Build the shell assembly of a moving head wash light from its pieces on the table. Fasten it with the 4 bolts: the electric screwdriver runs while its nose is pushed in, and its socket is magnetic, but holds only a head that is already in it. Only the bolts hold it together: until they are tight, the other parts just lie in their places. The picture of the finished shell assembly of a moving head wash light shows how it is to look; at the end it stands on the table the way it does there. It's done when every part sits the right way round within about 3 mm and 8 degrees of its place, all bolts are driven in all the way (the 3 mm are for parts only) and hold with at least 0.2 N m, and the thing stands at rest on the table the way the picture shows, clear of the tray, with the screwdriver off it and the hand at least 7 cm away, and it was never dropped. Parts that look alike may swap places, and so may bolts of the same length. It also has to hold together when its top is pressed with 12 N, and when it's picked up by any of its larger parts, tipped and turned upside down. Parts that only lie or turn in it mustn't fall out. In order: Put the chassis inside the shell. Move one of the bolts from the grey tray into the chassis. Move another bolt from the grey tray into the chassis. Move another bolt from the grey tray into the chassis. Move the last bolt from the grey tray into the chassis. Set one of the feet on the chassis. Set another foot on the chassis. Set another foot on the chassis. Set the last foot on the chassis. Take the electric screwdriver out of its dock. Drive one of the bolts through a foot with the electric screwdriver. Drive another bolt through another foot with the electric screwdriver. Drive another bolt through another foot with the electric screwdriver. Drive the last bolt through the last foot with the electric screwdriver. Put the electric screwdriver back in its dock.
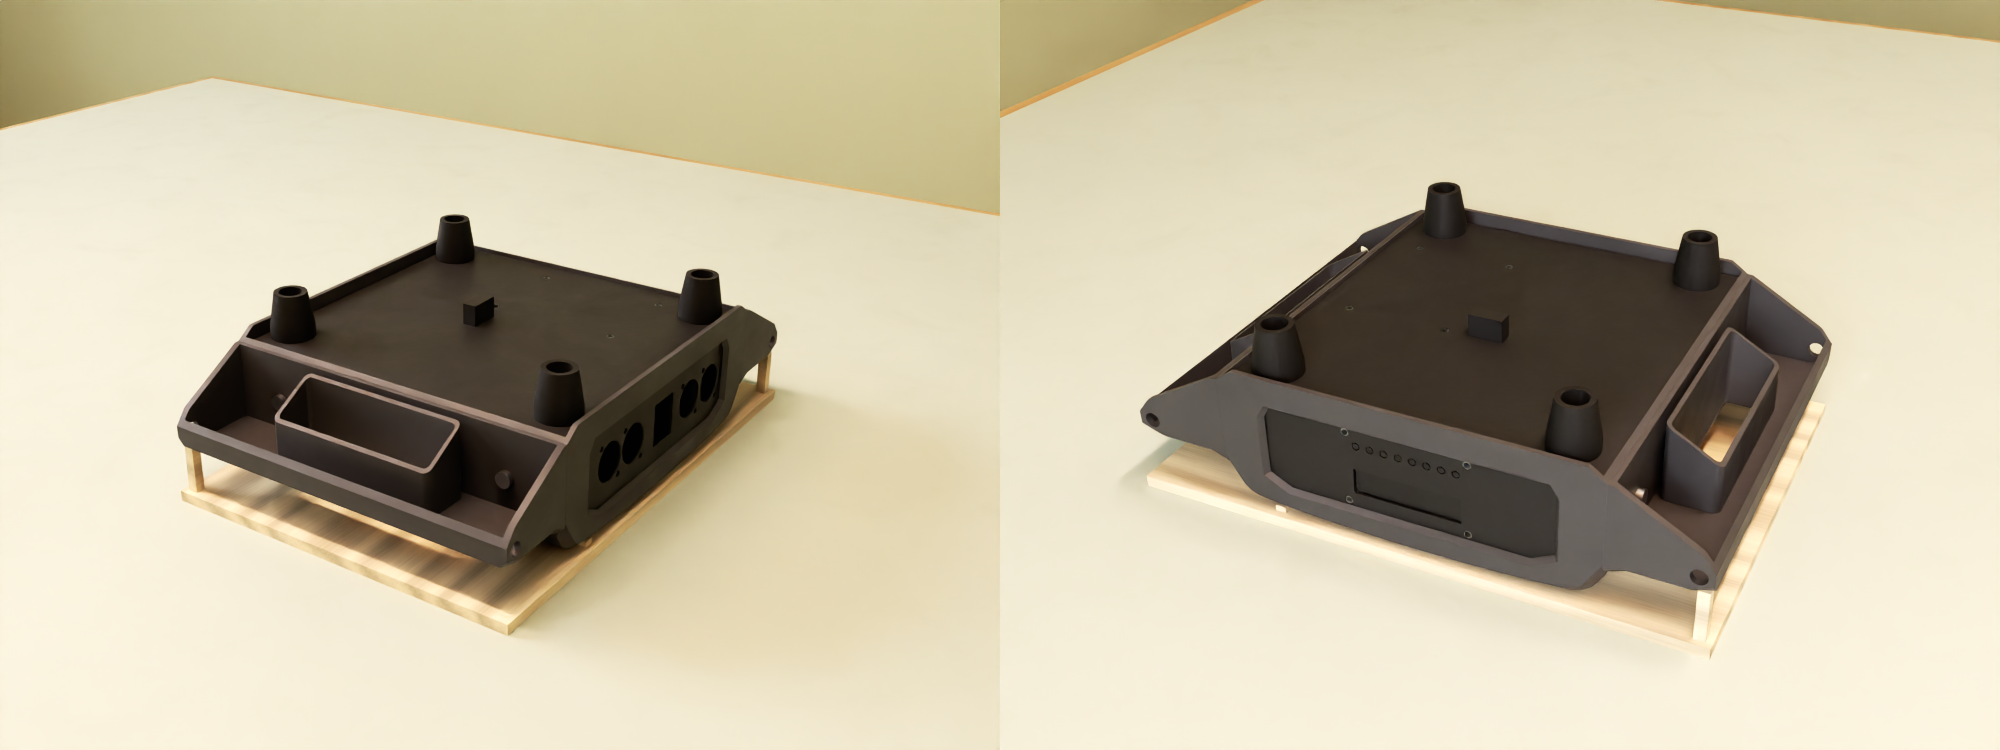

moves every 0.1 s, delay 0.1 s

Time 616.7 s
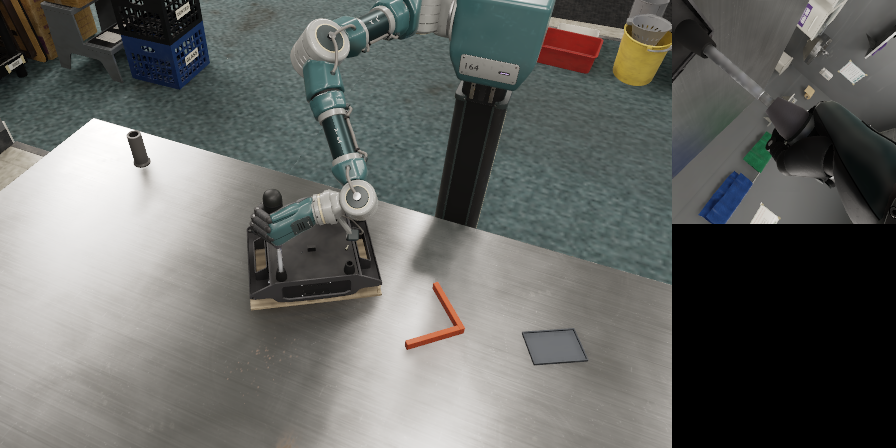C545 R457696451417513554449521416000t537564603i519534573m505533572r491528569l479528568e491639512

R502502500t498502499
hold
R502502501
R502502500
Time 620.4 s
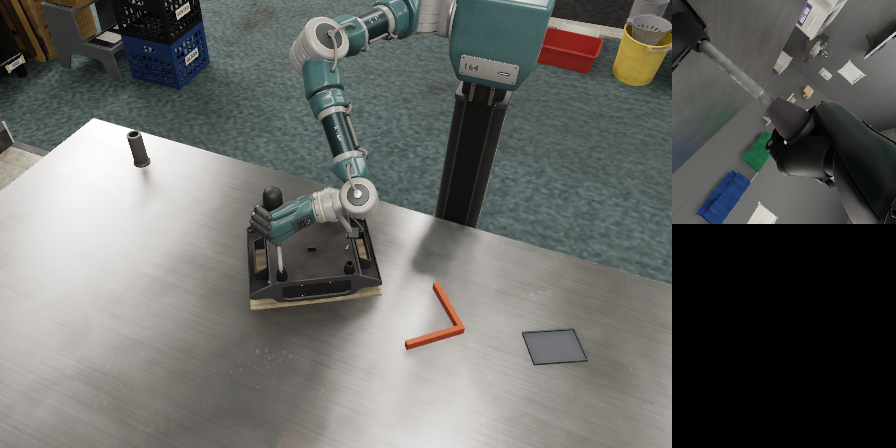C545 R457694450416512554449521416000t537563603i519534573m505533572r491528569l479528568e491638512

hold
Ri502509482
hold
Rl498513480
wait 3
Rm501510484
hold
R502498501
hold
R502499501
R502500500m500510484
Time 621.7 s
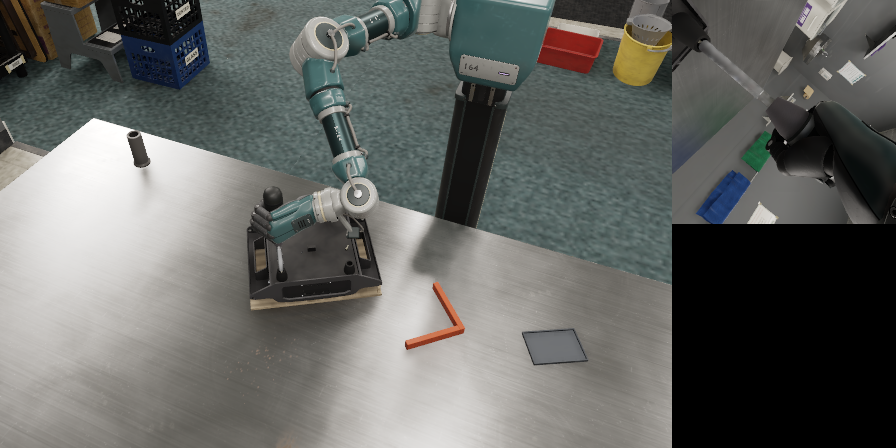C545 R457694450416512554449521416000t537563603i519534573m506533572r491528569l479528568e491638512

R501501500
hold
R502501501
R502501501
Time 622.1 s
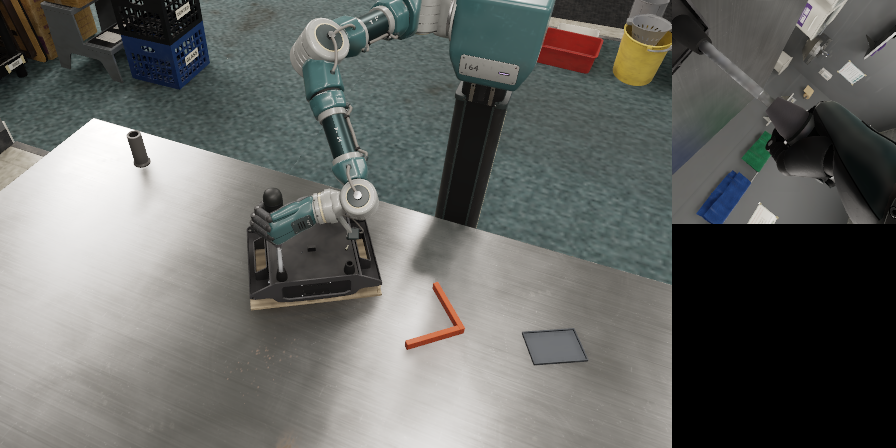C545 R457695450417512554449521416000t537563603i519534573m506533572r491528569l479528568e491639512

R502501501
R501500501m499510484
R502501501
hold
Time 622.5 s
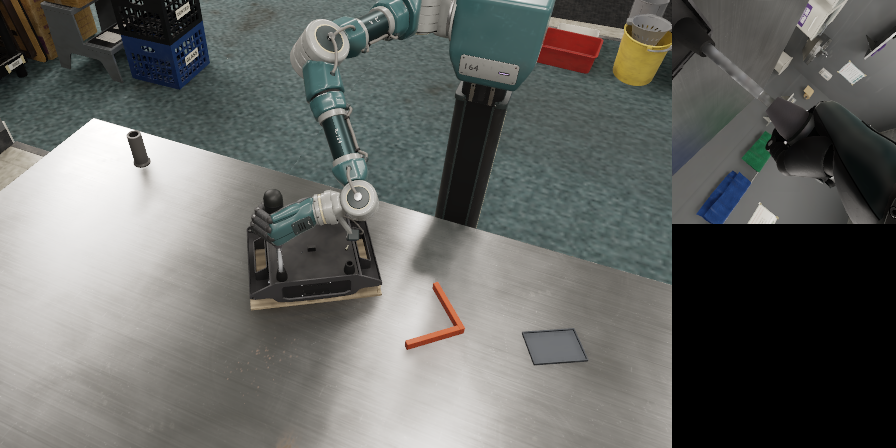C545 R457696450416512554449521416000t537563603i519534573m506533572r491528569l479528568e491639512

R502500501
hold
R500499500l499513479
R500499500
hold
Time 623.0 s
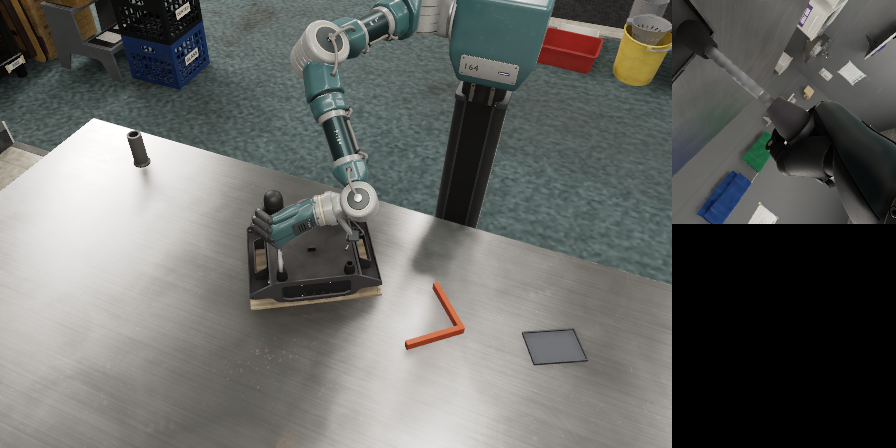C545 R457697450416512554449521416000t537563603i519534573m505533572r491528569l479528568e491640512

hold
R501499501
R501500500m500509484
R501501500
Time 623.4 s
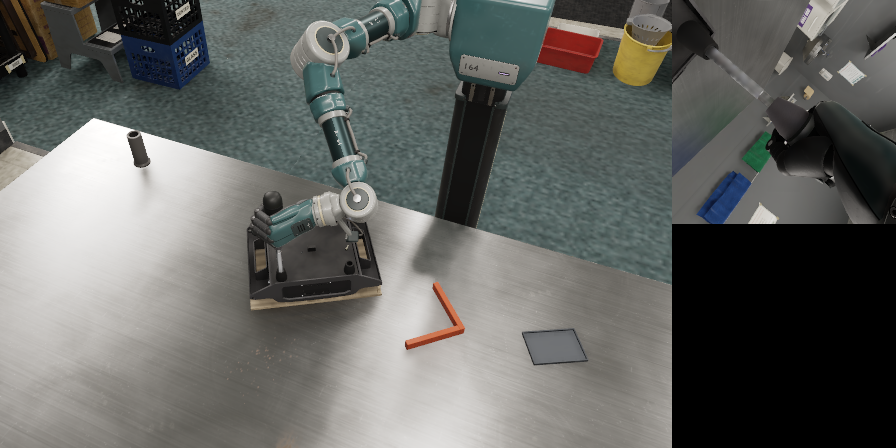C545 R457697450416512554449521416000t537563603i519534573m505533572r491528569l479528568e491640512

hold
R502499501
R502499501l498513480
hold
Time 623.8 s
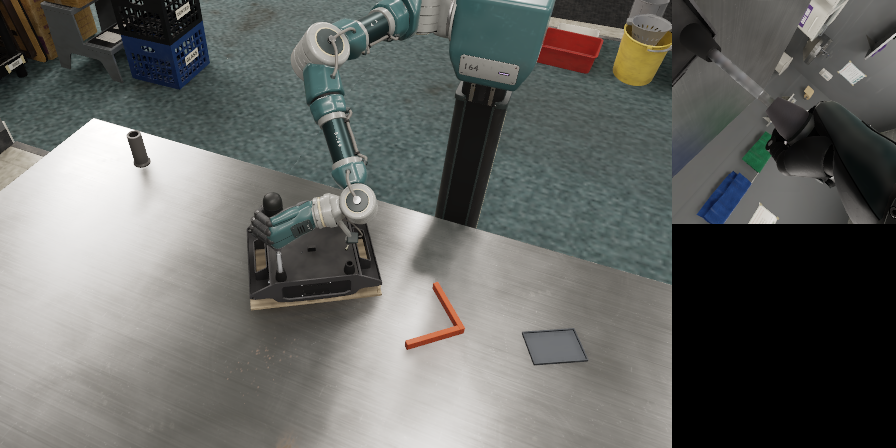C545 R457698450416512554449521416000t537563603i519534573m505533572r491528569l479528568e491640512

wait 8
Rm501509484
hold
hold
hold
R501500500l499513480
R500501501m500509484r499512482
R500502501
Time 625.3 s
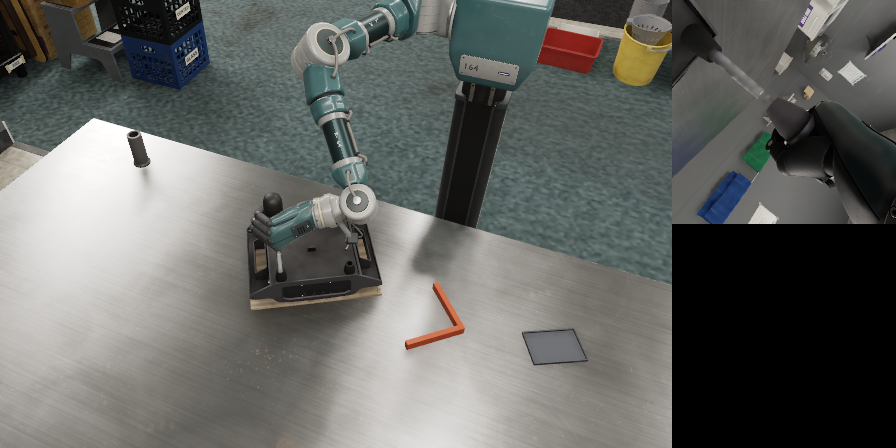C545 R457698450416512554449521416000t537563603i519534573m506533572r491528569l479528568e491641512

R500503501
R500503501
R499502501
Rl498513480
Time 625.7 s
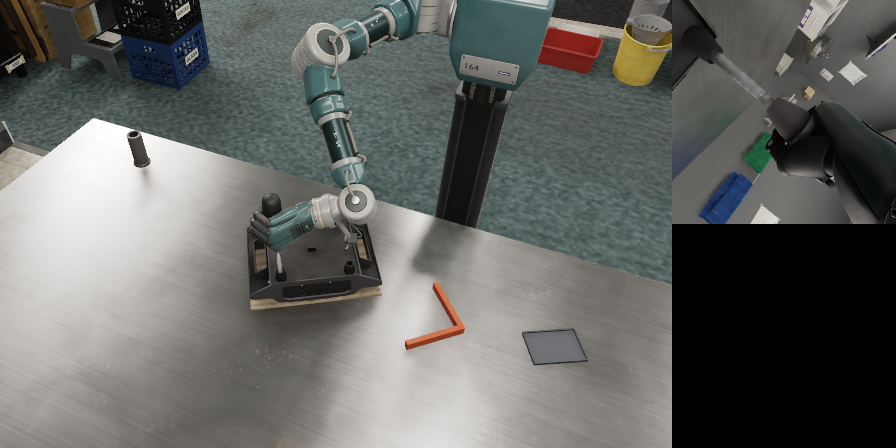C545 R456699450417513554449521416000t537563603i519534573m506533572r491528569l479528568e491641512

R500501500
R501501500m499509484
R502502500
R503502501
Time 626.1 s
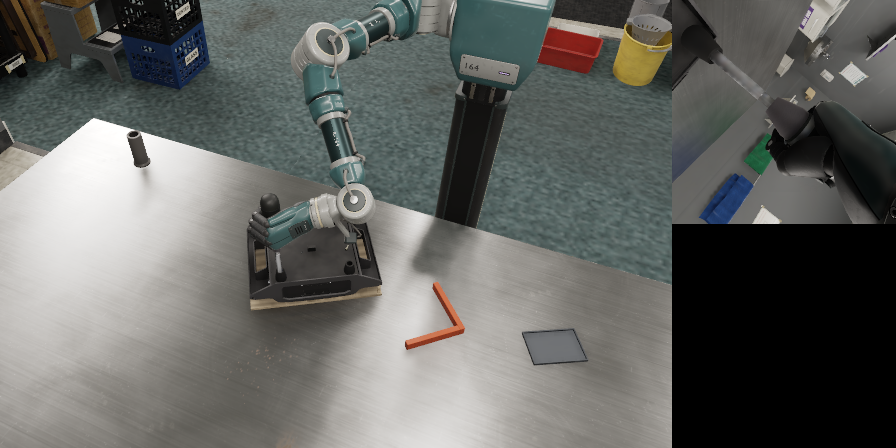C545 R456699450417513553450521416000t537563603i519534573m505533572r491528569l479528568e491641512

R504502501
R504501502
R503501503
hold
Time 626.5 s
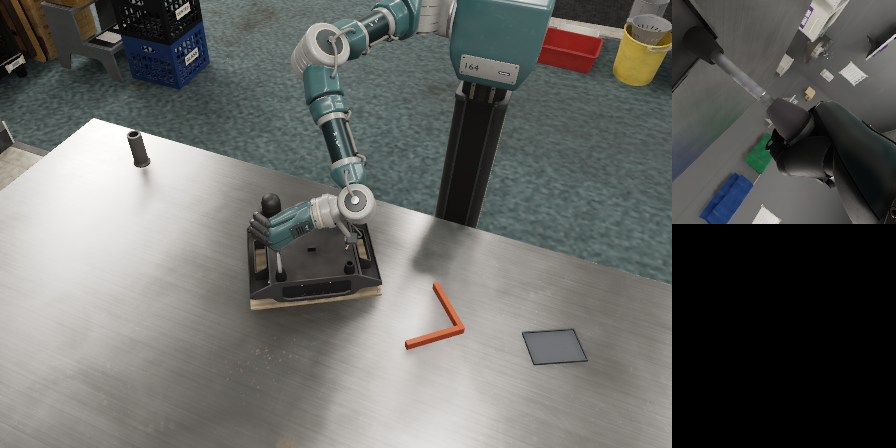C545 R456699450417513554449521416000t537563603i519534573m505533572r491528569l479528568e491641512

Rm500509484
R501502501
R501502500
hold
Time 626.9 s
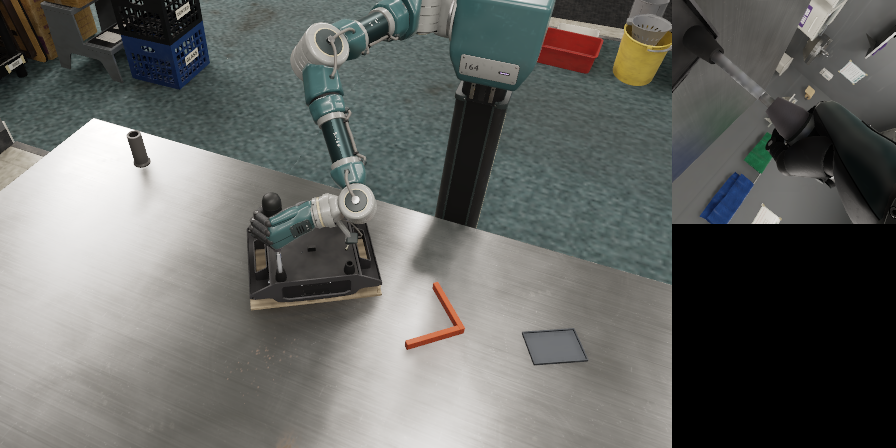C545 R456699451417513554449520416000t537563603i519534573m505533572r491528569l479528568e491641512

R502502500
hold
R501503500
Rm501509484
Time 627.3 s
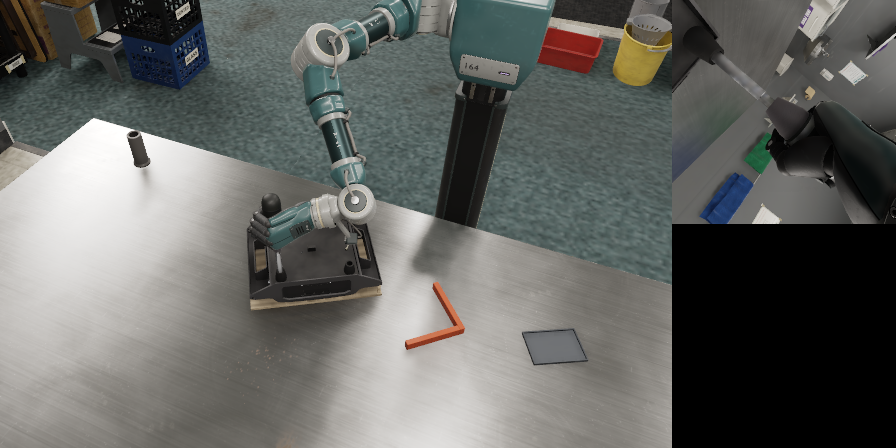C545 R456699450417513554449521416000t537563603i519534573m505533572r491528569l479528568e491641512

hold
hold
R502503501
hold
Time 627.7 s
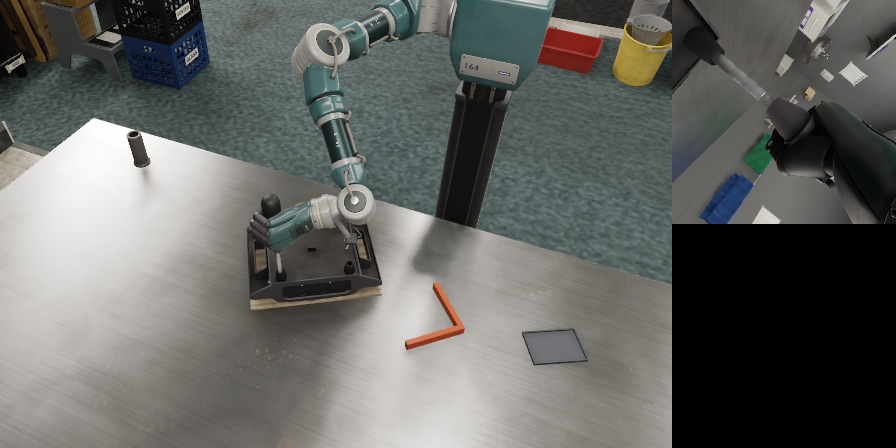C545 R456699450417513553450521416000t537563603i519534573m506533572r491528569l479528568e491642512

hold
R501502501
Rm500509484
hold
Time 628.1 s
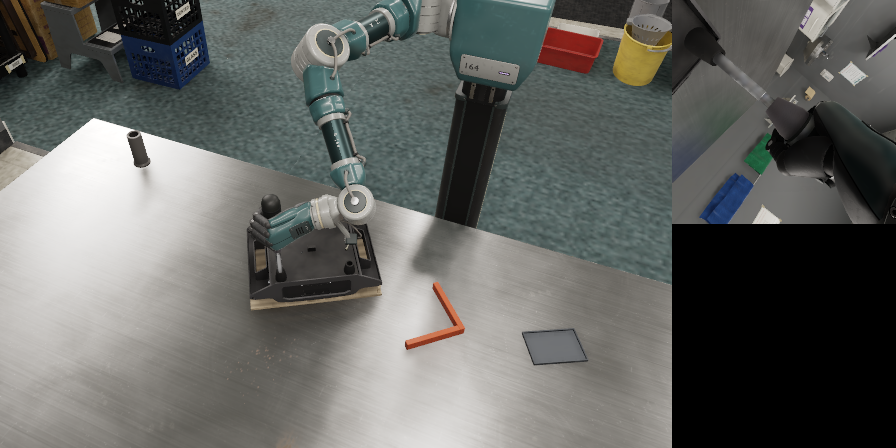C545 R456699450417513553450521416000t537563603i519534573m506533572r491528569l479528568e491642512

R502503501
hold
Rl499513480
hold
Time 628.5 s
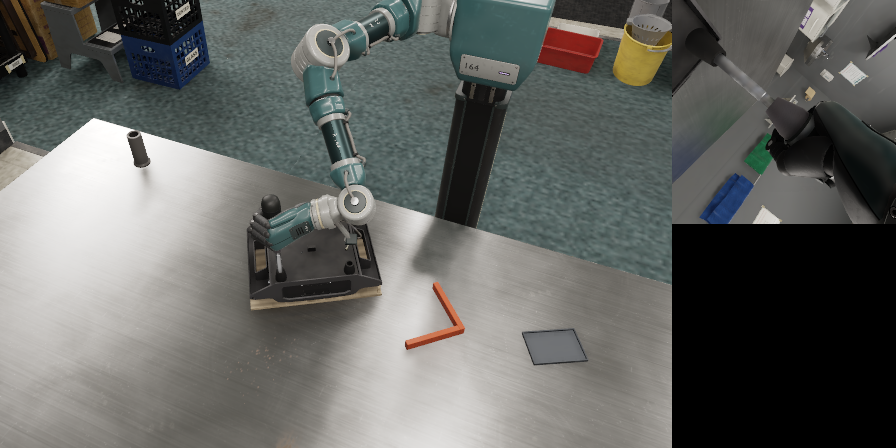C545 R456700450417513553450521416000t537563603i519534573m506533572r491528569l479528568e491642512

R502503501
hold
hold
hold
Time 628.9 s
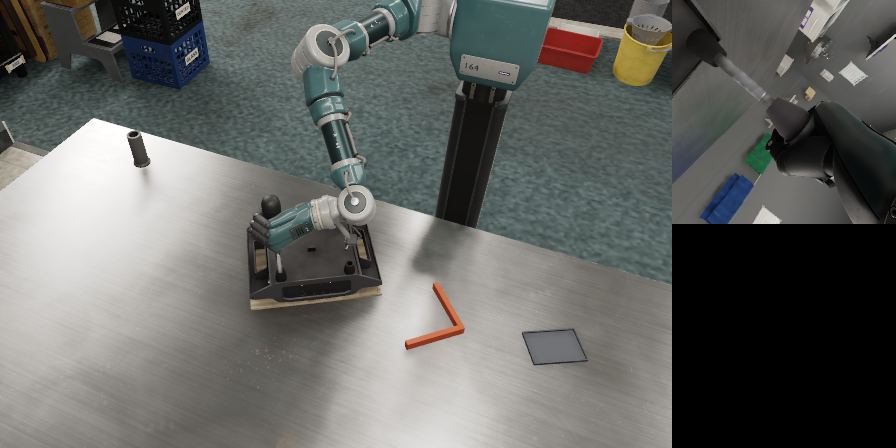C545 R456700450417513554450521416000t537563603i519534573m506533572r491528569l479528568e491642512

R502503500
Rm499509484
R502503501
R501503501
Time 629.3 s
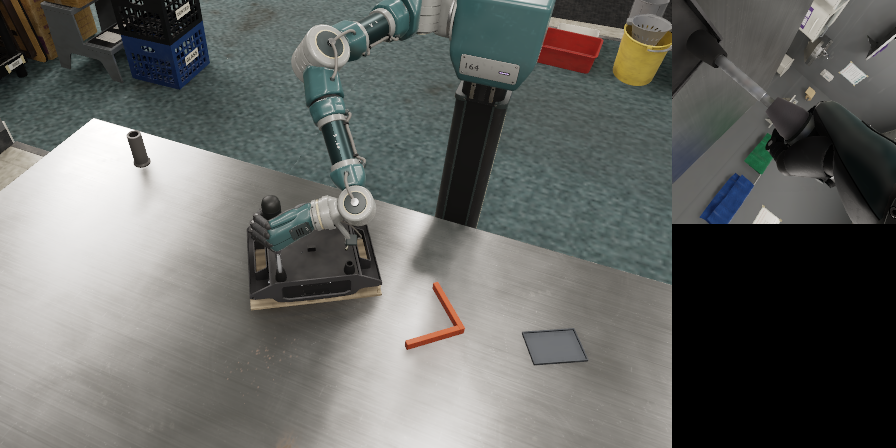C545 R456700450417513554450521416000t537563603i519534573m505533572r491528569l479528568e491642512

hold
R501503501
hold
R502503501m500509484
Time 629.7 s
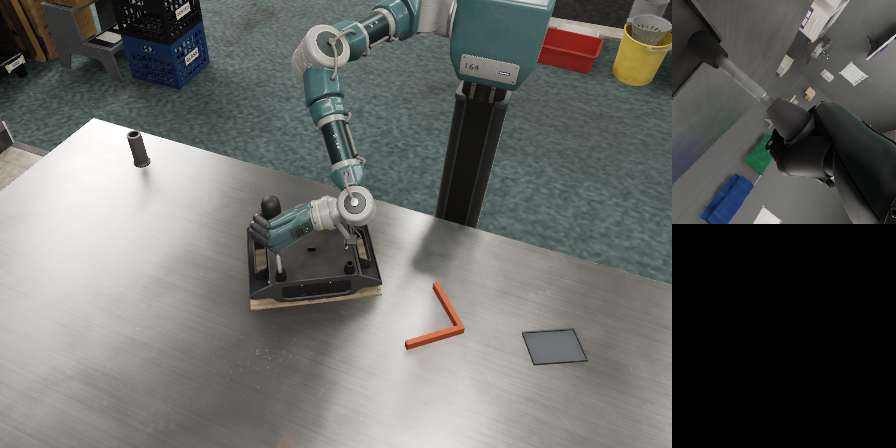C545 R456700450417514553450521416000t537563603i519534573m505533572r491528569l479528568e491642512

R502503501
hold
hold
hold
